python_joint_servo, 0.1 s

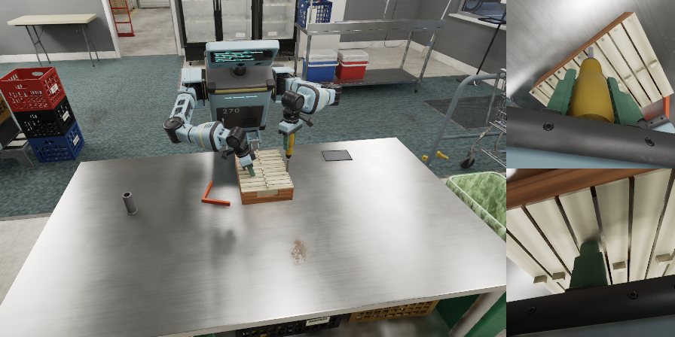R joints 109 18 -78 83 -94 79 -27, 558 6 852, 1 34 -94, -100 0 -2, 0. L joints 131 32 -83 88 -82 102 97, 556 170 990, 0 0 -100, 65 -76 0, 37. Torso joints 345. Base. Camera 1625 -145 1681, -79 11 -60, 14 99 0
right.servo_j([1.910, 0.310, -1.353, 1.452, -1.636, 1.383, -0.472])
right.gripper.move(0.000)
left.servo_j([2.287, 0.563, -1.455, 1.533, -1.435, 1.780, 1.695])
left.gripper.move(0.037)
torso.move(0.345)
base.move(0.000, 0.000, 0.000)

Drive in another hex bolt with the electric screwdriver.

right.servo_j([1.909, 0.304, -1.356, 1.443, -1.633, 1.386, -0.477])
left.servo_j([2.278, 0.566, -1.459, 1.539, -1.441, 1.772, 1.695])
left.gripper.move(0.027)
